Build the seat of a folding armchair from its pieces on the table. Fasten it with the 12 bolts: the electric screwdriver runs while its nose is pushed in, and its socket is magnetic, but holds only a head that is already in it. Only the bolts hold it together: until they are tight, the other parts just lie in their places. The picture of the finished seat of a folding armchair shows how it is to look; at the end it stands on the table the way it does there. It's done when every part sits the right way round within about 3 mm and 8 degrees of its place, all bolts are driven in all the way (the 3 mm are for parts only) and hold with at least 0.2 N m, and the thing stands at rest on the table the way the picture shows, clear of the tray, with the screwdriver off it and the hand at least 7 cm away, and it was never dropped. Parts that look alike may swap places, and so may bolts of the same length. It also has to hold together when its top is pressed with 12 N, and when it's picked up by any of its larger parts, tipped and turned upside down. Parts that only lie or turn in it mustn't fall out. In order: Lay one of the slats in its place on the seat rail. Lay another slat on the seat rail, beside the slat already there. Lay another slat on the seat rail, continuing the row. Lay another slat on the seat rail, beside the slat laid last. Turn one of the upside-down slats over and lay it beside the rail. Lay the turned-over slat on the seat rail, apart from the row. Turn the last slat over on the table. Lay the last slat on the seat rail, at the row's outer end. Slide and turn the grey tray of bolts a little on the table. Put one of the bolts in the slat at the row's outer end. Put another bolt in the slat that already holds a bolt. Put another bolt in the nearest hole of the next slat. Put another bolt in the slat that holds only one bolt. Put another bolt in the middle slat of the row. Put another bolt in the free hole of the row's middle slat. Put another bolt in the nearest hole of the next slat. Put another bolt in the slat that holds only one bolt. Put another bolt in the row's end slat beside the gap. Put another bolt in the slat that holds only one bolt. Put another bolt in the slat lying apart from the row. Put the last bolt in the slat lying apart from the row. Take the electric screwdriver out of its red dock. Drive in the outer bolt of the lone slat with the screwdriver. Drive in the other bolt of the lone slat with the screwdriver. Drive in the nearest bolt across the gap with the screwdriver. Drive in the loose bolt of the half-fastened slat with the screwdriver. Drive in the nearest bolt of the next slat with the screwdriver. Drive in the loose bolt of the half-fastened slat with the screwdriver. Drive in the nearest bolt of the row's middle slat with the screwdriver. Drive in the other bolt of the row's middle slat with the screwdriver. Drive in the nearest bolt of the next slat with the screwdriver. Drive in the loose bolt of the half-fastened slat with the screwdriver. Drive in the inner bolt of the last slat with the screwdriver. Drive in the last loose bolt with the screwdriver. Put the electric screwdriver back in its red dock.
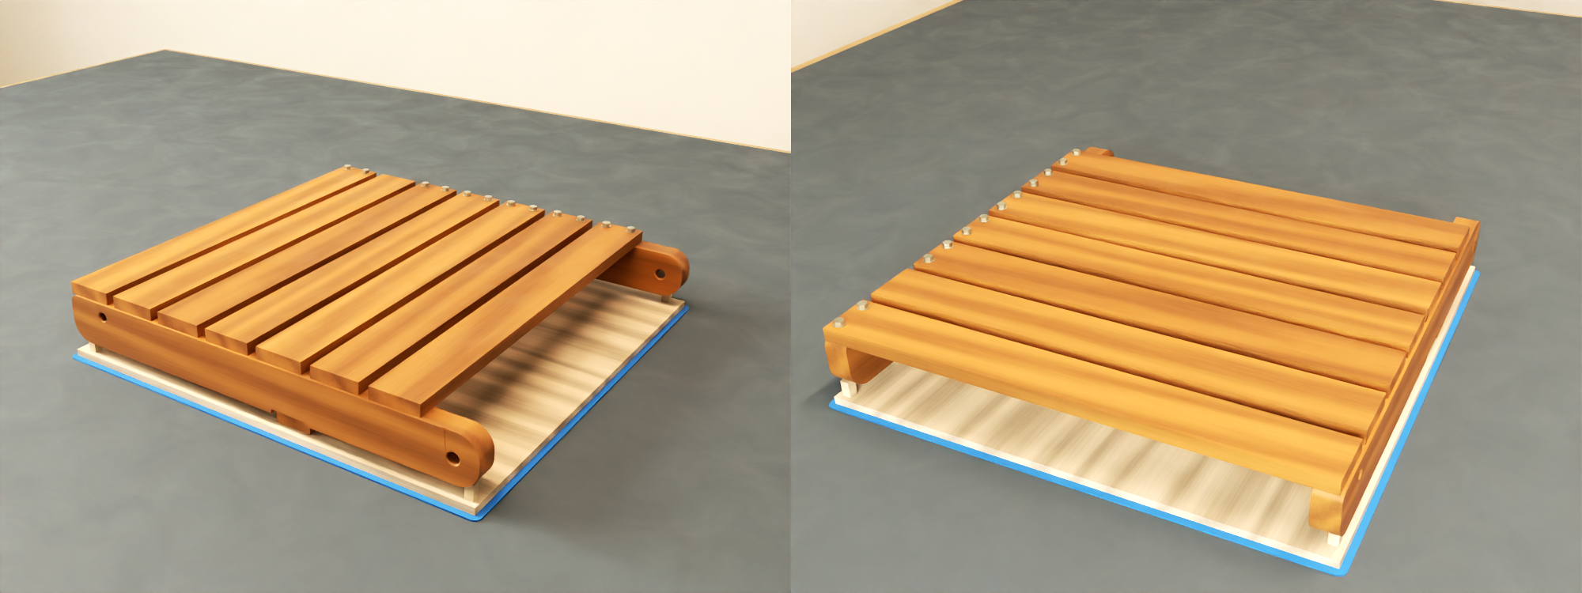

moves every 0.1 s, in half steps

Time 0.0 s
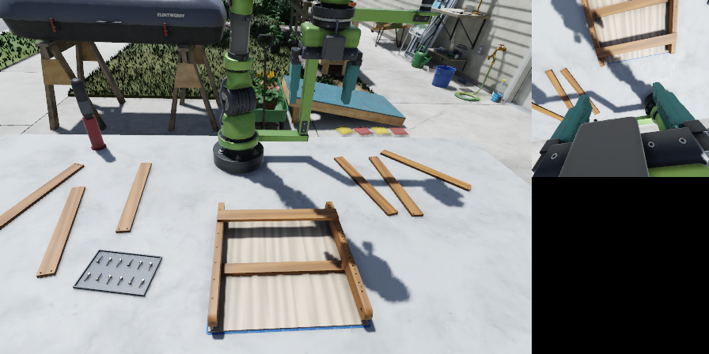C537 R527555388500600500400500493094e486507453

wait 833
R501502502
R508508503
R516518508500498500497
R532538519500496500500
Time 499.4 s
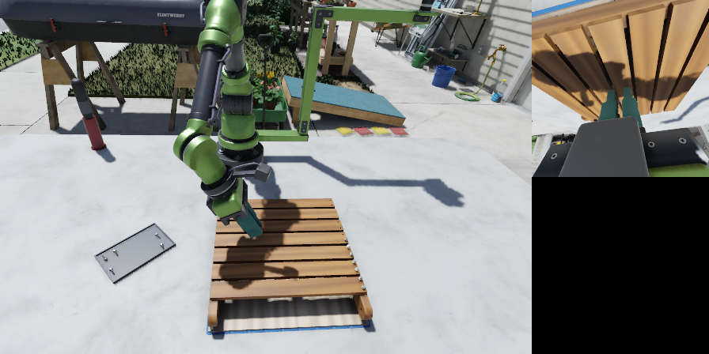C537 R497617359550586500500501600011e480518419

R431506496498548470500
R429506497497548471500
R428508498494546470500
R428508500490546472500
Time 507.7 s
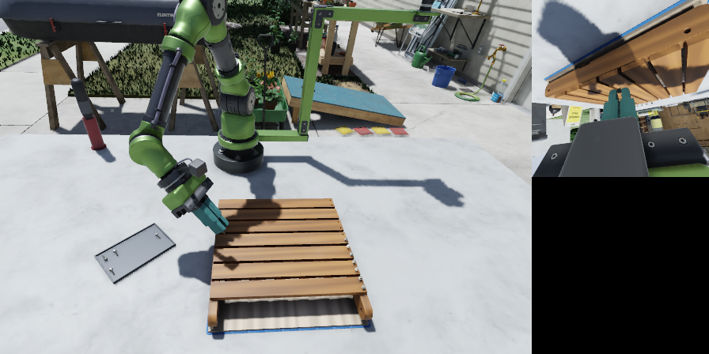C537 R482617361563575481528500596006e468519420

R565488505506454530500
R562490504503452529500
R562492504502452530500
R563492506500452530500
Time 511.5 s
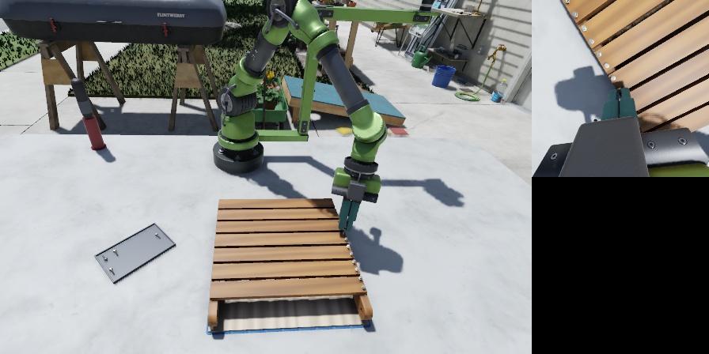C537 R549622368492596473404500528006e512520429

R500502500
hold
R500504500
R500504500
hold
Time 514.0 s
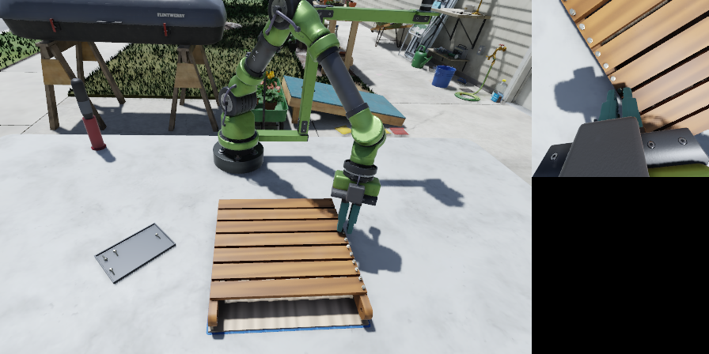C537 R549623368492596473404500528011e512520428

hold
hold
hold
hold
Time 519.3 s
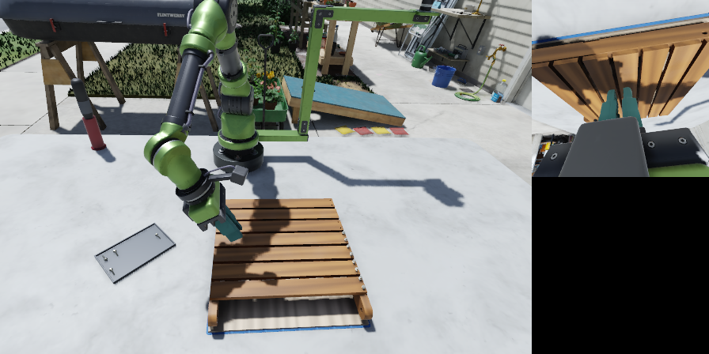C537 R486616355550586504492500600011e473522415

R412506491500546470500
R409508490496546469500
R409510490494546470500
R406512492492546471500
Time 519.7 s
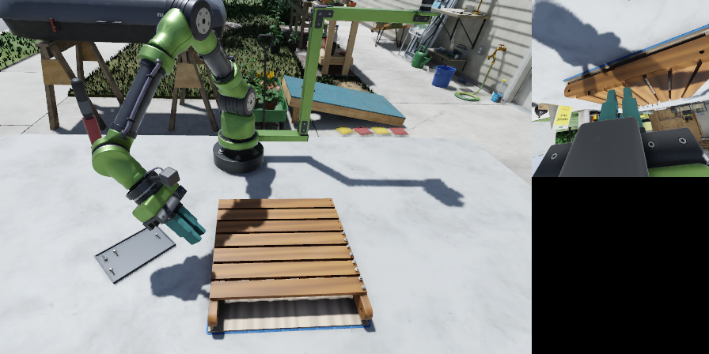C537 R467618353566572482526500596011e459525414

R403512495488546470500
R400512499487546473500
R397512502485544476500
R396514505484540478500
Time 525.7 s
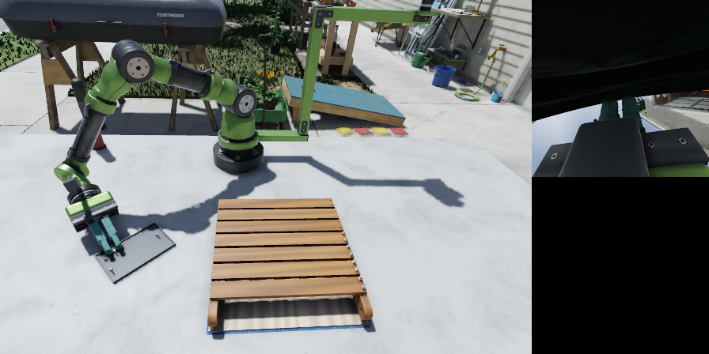C537 R420634357561542433574500567011e427548417

hold
hold
R500502500500500500489
hold
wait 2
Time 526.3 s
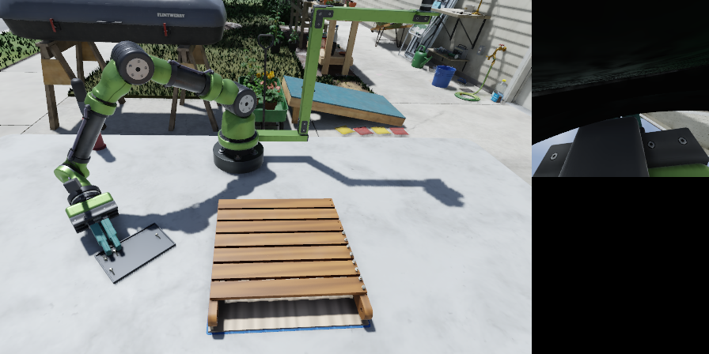C537 R420634357561542433574500567006e427549417

hold
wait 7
R503500501
R506490500
R514478498
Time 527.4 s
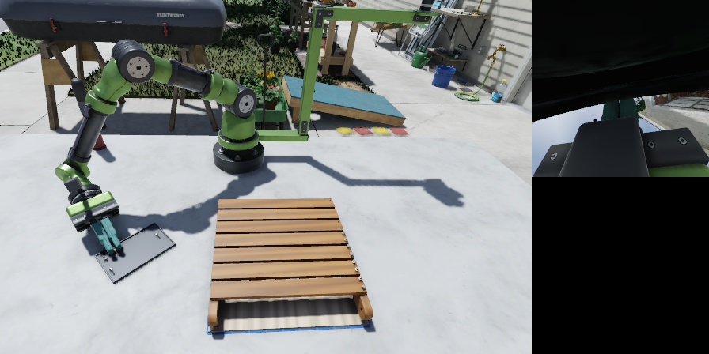C537 R421633357561542433574500567006e428548417

R534464494501498502500
R559456490503492503500
R583456491508480510500
R599462493512470514500
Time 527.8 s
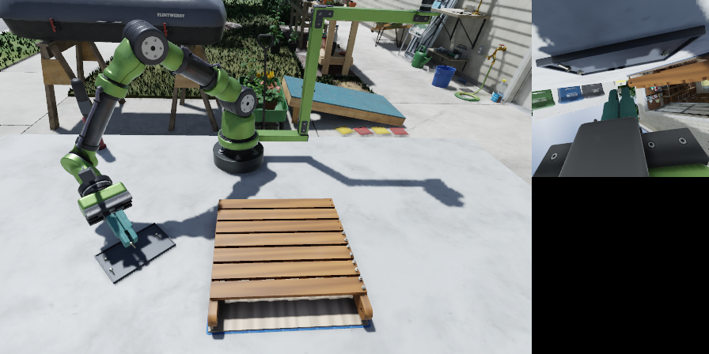C537 R435624355565548441567500574006e437538416

R602470496517462519500
R600476499516456524500
R597482503515454526500
R596484505514452529500
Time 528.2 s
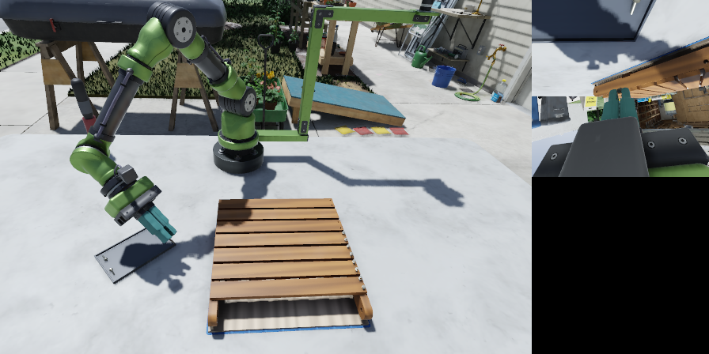C537 R456619355569566469540500592006e452528414

R591486505511452530500
R588486504509454531500
R586488508506454530500
R584488510502452532500
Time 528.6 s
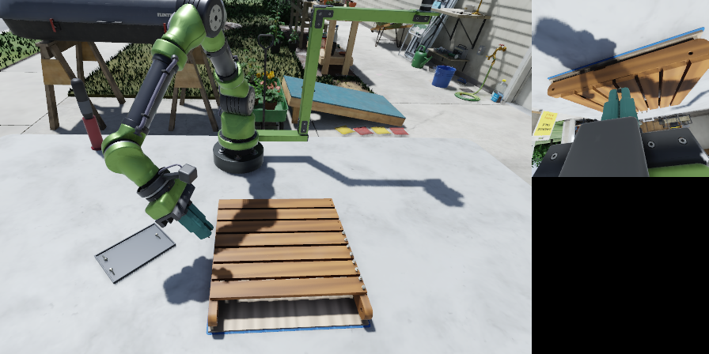C537 R475617357558582496506500600006e467523414

R583488511500452530500
R581488512498454531500
R579492512493454531500
R579494512491452530500
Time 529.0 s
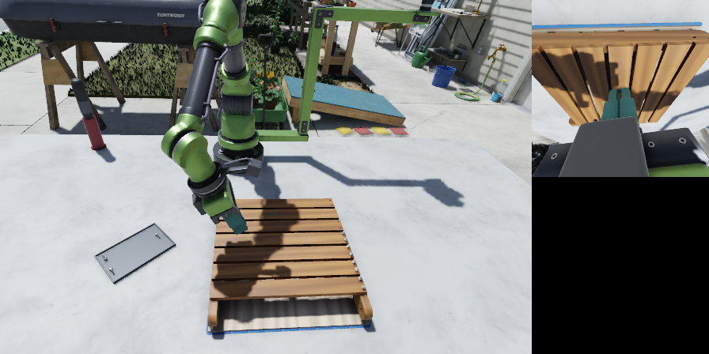C537 R493615359536593510471501596006e479519417

R581494512490452528500
R581492512488454529500
R577494513484454528500
R576496516480454526500
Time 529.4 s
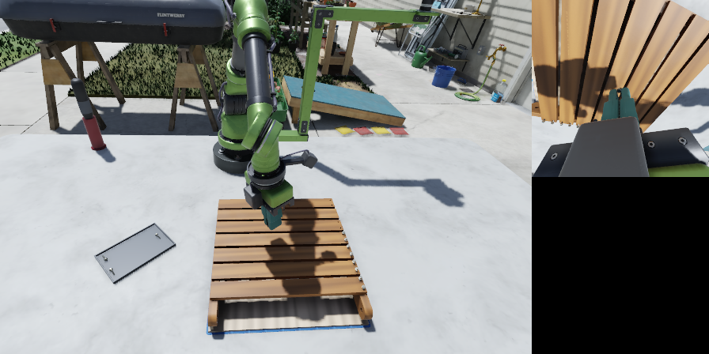C537 R509613362511599508440500580006e490517422

R579496517479452522500
R581496518479452522500
R583498522476454521500
R586502525473454518500
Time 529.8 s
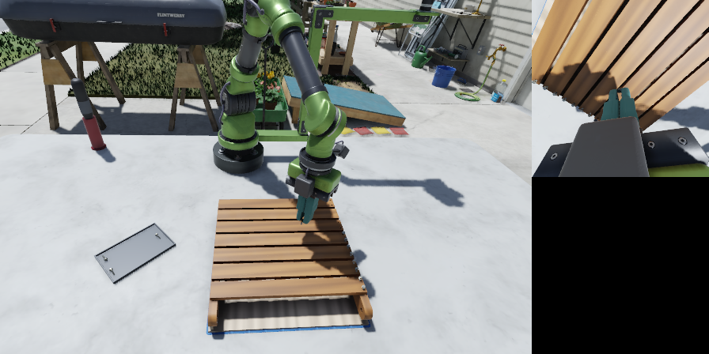C537 R527613366495600492416500554006e498515429

R591504527471454514500
R593508530474458511500
R583518532482470508500
R566530529489482505500
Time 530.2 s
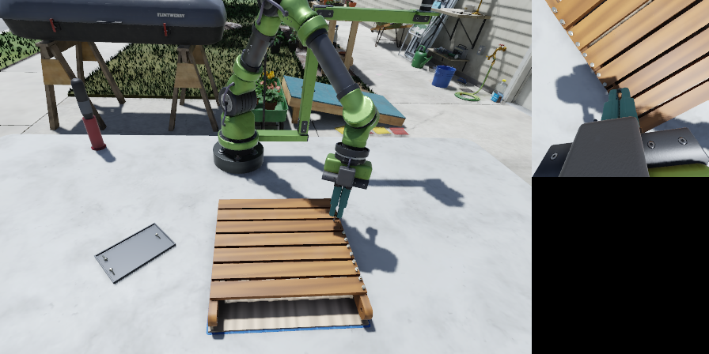C537 R545616373492596474405500530006e506515434

R539532516496492500500
R515528505
R502518499
R499506498500500500500
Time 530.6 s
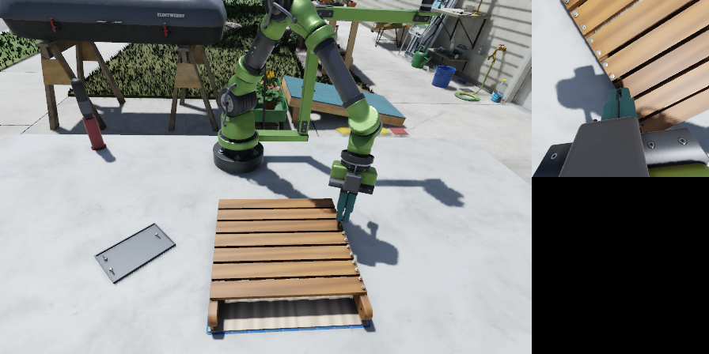C537 R549621374493596473404501528006e510517433

hold
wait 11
R504504498
R505506496
R503506497
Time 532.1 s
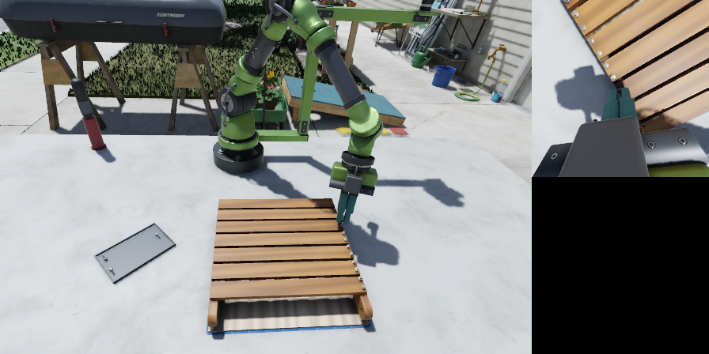C537 R549621373492596473404500528006e511518432

R500504500
R500504500
hold
hold
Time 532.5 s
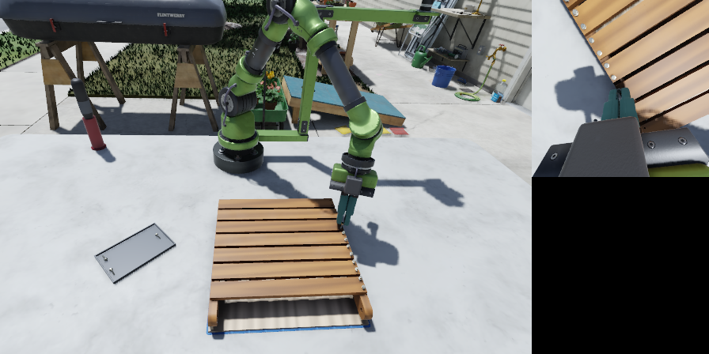C537 R549622373492596473404500528006e511518432

R500502500
hold
hold
hold
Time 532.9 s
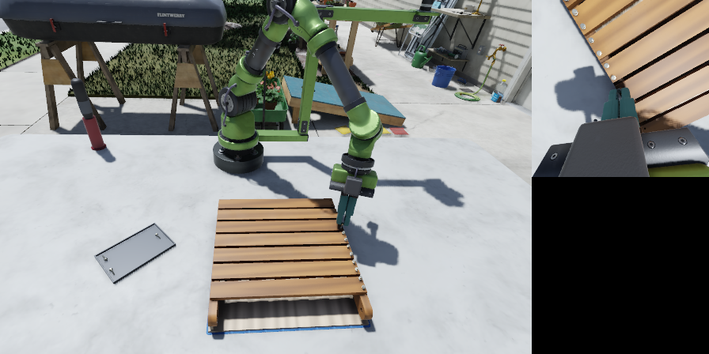C537 R549623373492596473404500528006e512518432

hold
hold
R500502500
R500506500500500500514
R500506500500500500505
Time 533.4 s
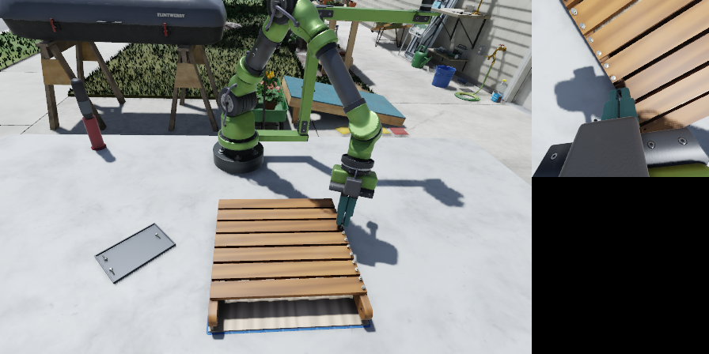C537 R549623373492596473404500528006e512519432

hold
hold
hold
hold
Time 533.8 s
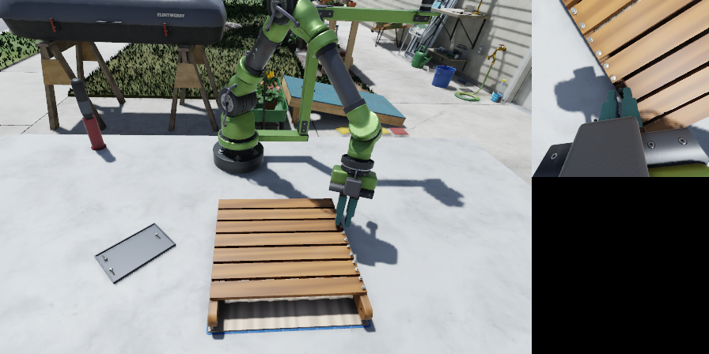C537 R549623373492596473404500528011e512519432

hold
hold
hold
hold
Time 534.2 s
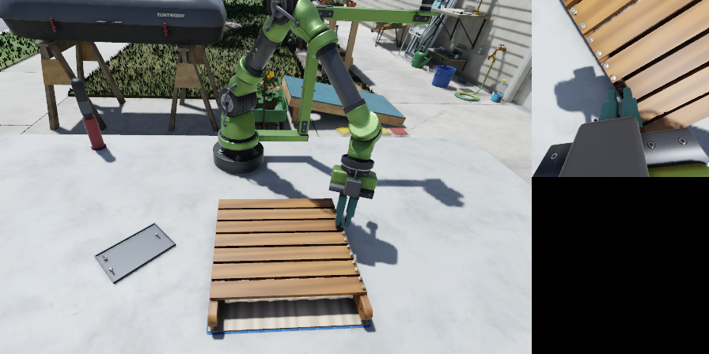C537 R549623373492596473404500528011e512519432

hold
hold
hold
hold
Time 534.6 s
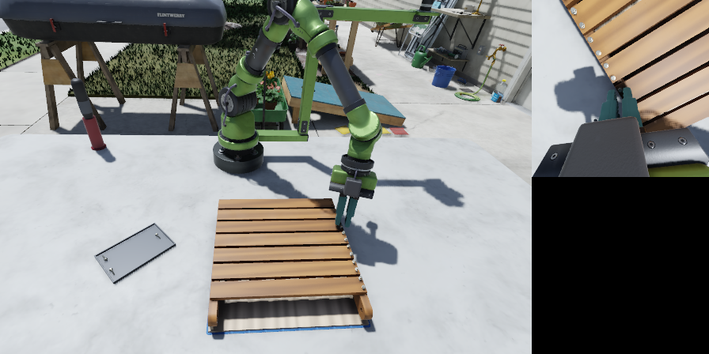C537 R549623373492596473404500528011e512519432

hold
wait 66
R499494498
R499484498
R490476498502504499500
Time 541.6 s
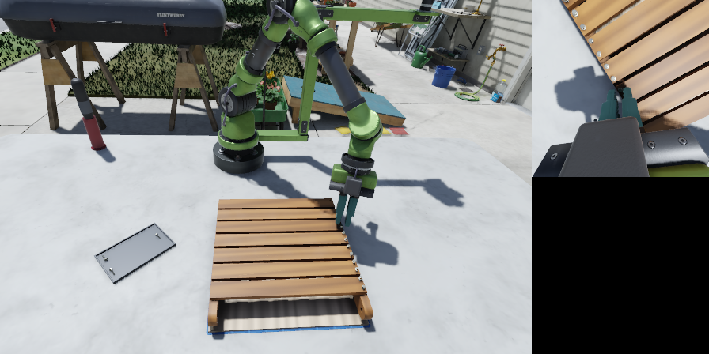C537 R549622373493596473404500528011e511518432

R474472496508512499500
R453476491516524496500
R434482488523536493500
R426490488528542488500
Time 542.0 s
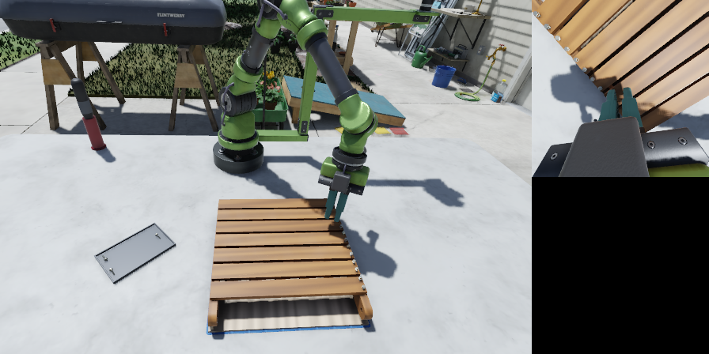C537 R540617371492598484410500544011e505516431

R426496490527544487500
R427498492526546485500
R430498493525546483500
R432500492525546481500
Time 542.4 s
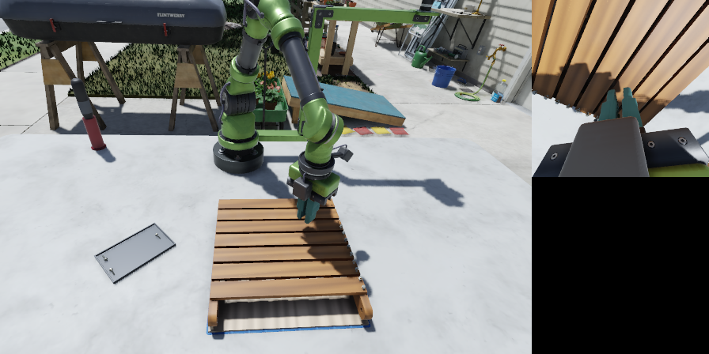C537 R525616369502600505429498571011e498516426

R432500492524544479500
R432500494521544478500
R432502494518546475500
R430504494515546474500
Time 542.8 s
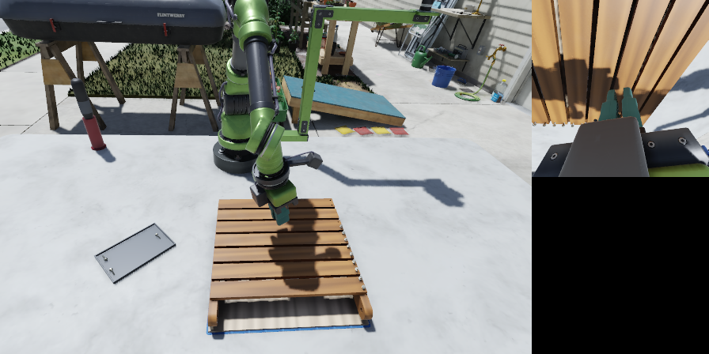C537 R510616368523596516456495590011e489517422

R430504494514546472500
R430502494513544473500
R430502494510544472500
R429504497507546471500
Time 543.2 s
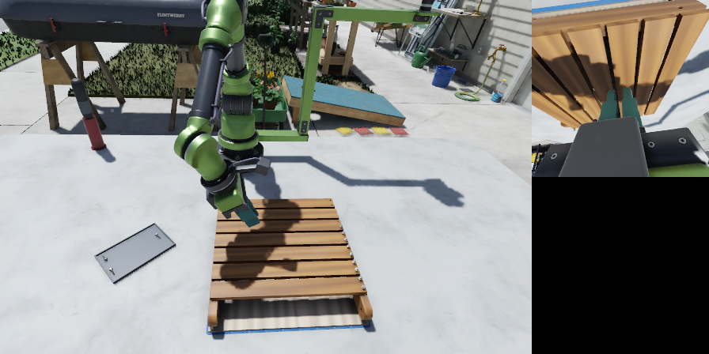C537 R495617366547587513487492599011e479518419

R429506497505546470500
R427506496502544469500
R426508499500544470500
R424510499497546471500
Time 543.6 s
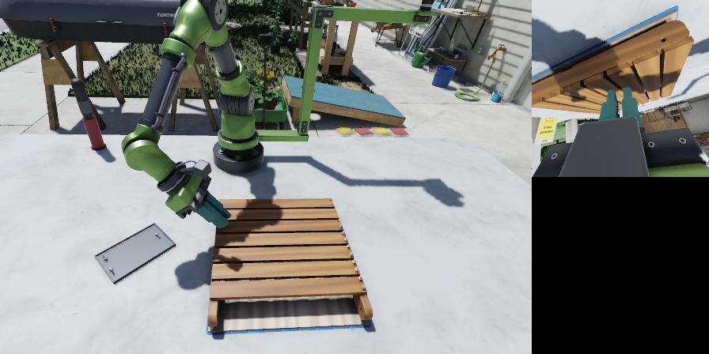C537 R479618366567574495518490598011e467521417

R424512499494546470500
R421512498492546471500
R418512500490544472500
R414516506488544472500
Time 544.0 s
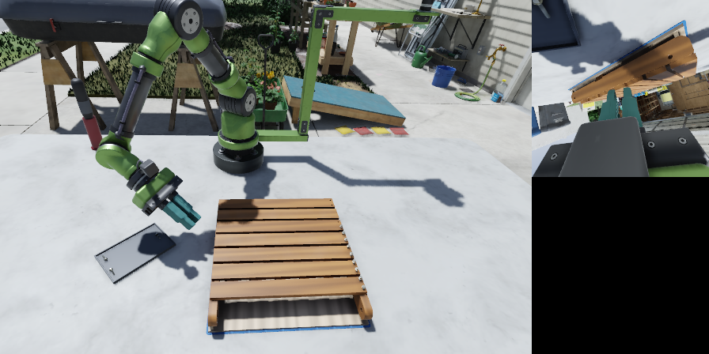C537 R462620366575557467548488587011e453526417

R409522510487542475500
R412530513488532481500
R424540515492520490500
R447540514496510495500
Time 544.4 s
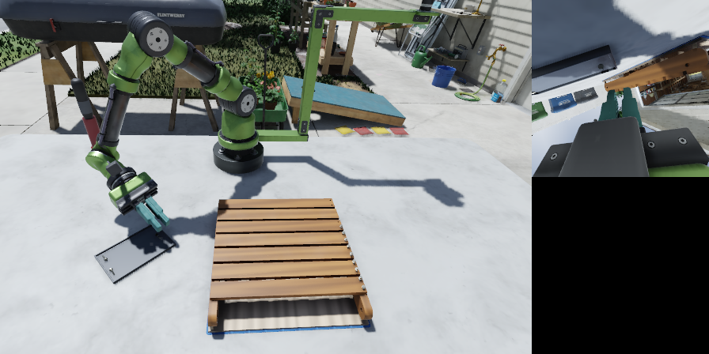C537 R444627368572542445565486574011e438535418

R471532508
R488520503
R496510502
hold
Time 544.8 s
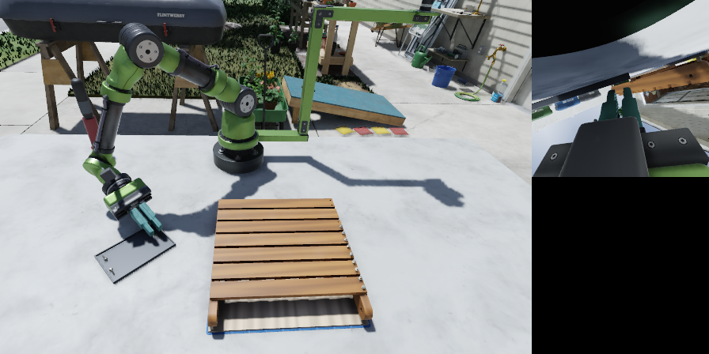C537 R440631369571541443566486574011e434540417

R500500500
hold
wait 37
R498504501
R498508501
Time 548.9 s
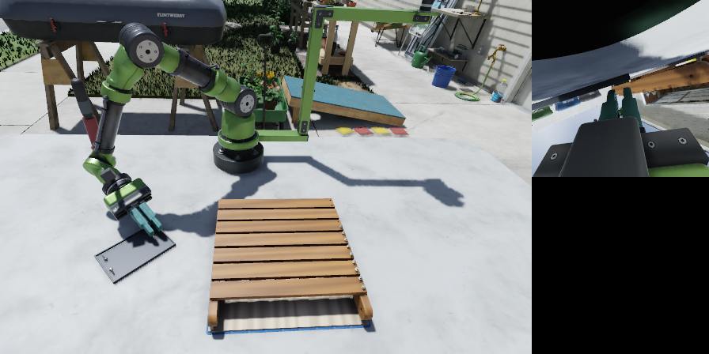C537 R440632370571542443566486573011e434540417

R498512501
R498512501
hold
R500502500
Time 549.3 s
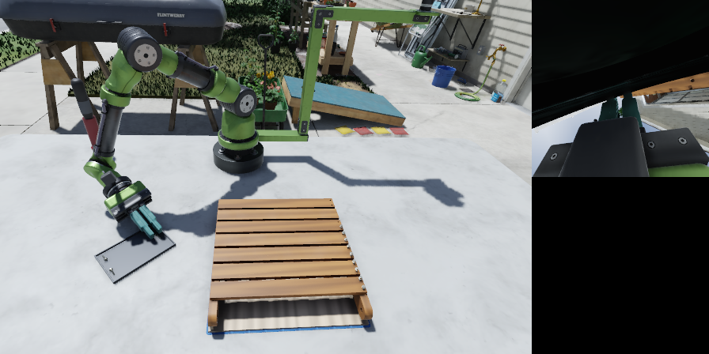C537 R439634370571542443566486573011e432542417

R500500500500500500489
hold
hold
hold
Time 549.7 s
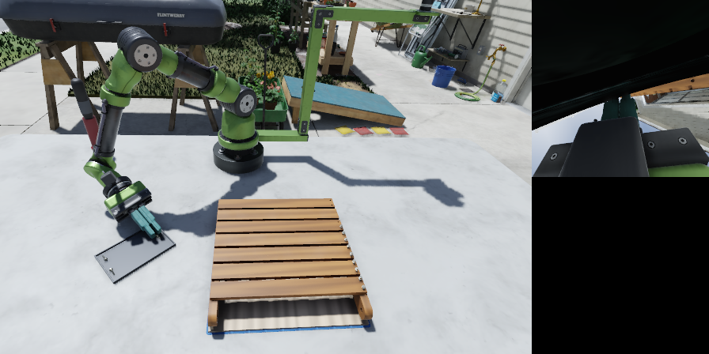C537 R439634370571542443566486573006e432542417

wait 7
R502494499
R506482498
R520468496501498502500
R544458492503494503500
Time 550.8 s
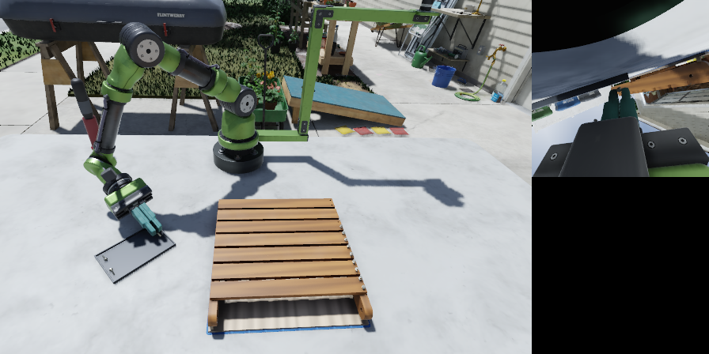C537 R441630369571542444566486574006e435538418

R569454488506484508500
R587458490511468517500
R590466493514458522500
R585472497513454527500
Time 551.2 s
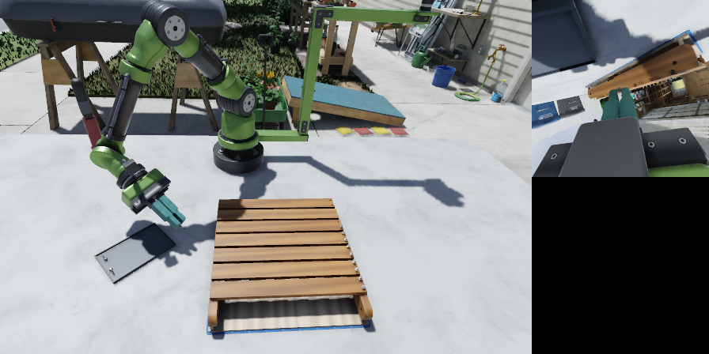C537 R458621367575554462552487585006e450527417

R578478500510452528500
R574482501508452529500
R571484505506452530500
R570486507502452532500
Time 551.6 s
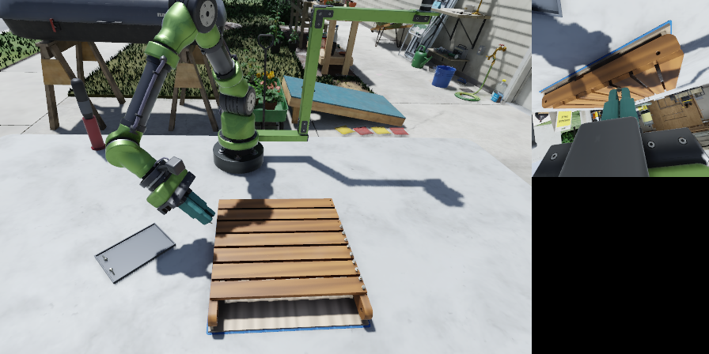C537 R475617368570571492521489597006e465521418

R568488508500452530500
R567490504497452529500
R567492504495452530500
R565494505493454529500
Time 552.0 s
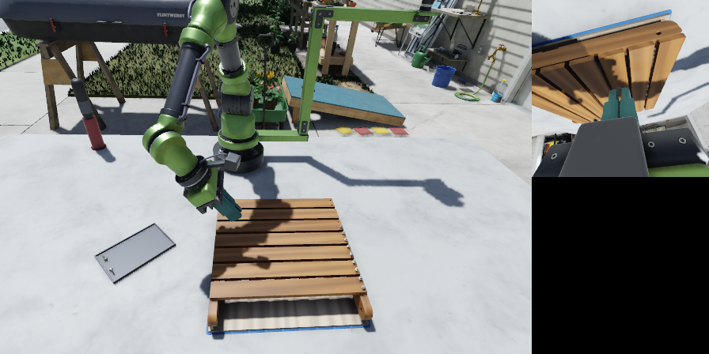C537 R489615369550586513488492599006e476518420

R561496507490454528500
R562494509487452527500
R564494508486452528500
R562494509483454527500
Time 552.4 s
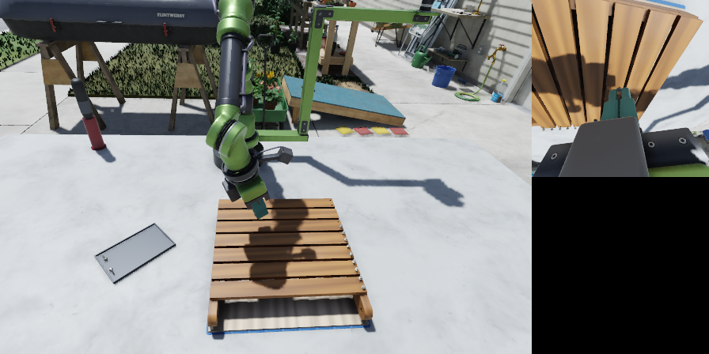C537 R503614371525595518456495589006e485515424

R562494509481454523500
R566494507479452522500
R568496506476452521500
R568500506475452519500
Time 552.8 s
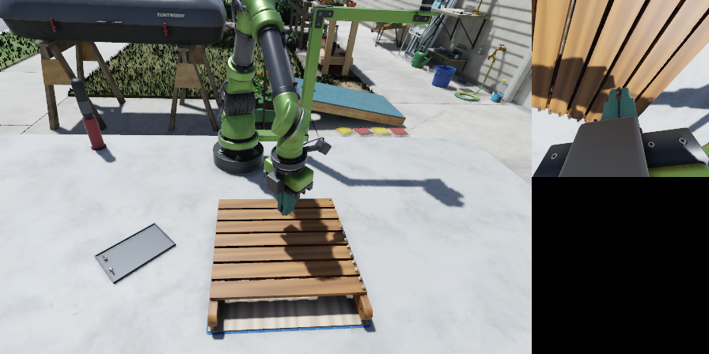C537 R517613372503600508428497569006e493514429

R570500507474454515500
R572500511473454513500
R576502516472452512500
R583506517472452510500
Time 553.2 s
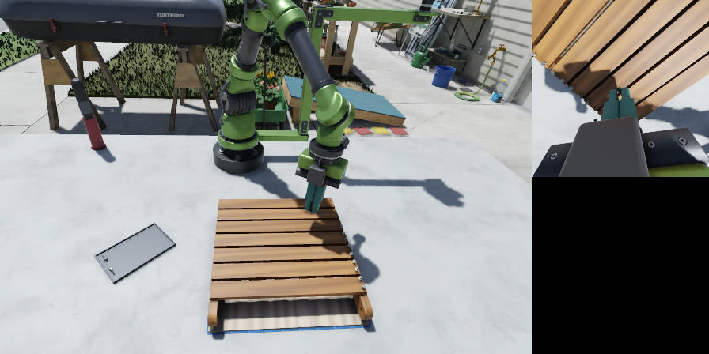C537 R532613375493599487408499540006e499513434

R582514520474460506500
R574528521484474502500
R553534517491486499500
R527532508
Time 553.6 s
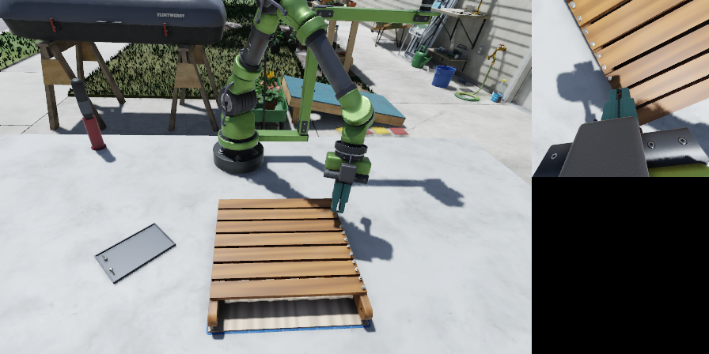C537 R547618378494596472402500520006e506515436

R507522501
R500510500500500500500
hold
hold
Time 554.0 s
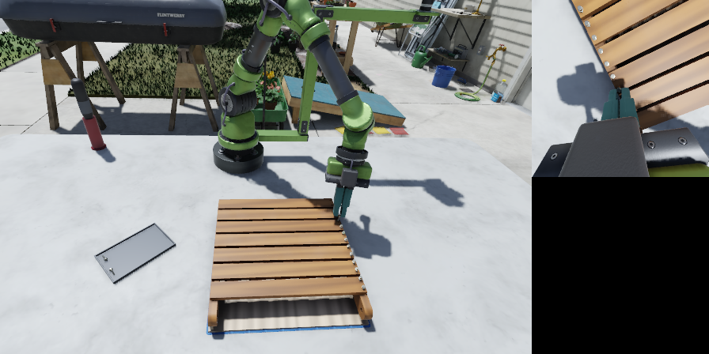C537 R548621379495596472402500519006e507516435

hold
R500500500
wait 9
R502502499
R504504498
R501506497
hold
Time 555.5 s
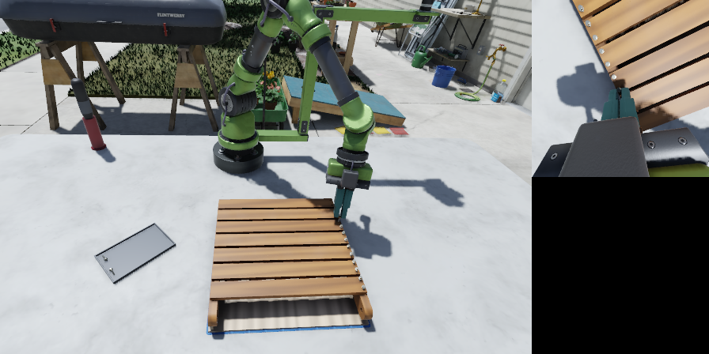C537 R548622378495596472402500519006e508516434

R500502500
R500502500
R500502500
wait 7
R500502500
hold
hold
hold
hold
hold
R500502500502500499500
